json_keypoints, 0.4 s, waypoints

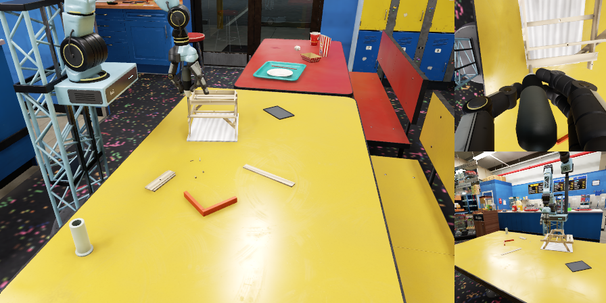R 456 44 245, 3 1 -100, 100 -7 2, 25, tips 0 -22 175, 30 17 178, 0 26 178, -30 95 177. Base. Camera 826 -1326 729, -12 86 -49, 99 14 -1
{"arm": {"points": [453.1, 42.7, 365.0, 433.9, 45.9, 244.5, 478.5, 42.8, 245.6], "thumb": [0.0, -22.2, 175.1], "index": [30.3, 17.4, 177.7], "middle": [0.0, 25.8, 177.7], "ring": [-30.3, 94.7, 176.5]}, "base": [0.0, 0.0, 0.000]}

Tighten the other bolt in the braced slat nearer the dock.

{"arm": {"points": [453.1, 42.8, 359.1, 441.4, 45.6, 238.8, 471.1, 43.5, 239.6], "thumb": [0.0, -0.1, 166.0], "index": [30.3, -2.5, 168.9], "middle": [0.0, 5.0, 170.7], "ring": [-30.3, 94.4, 176.7]}, "base": [0.0, 0.1, 0.000]}
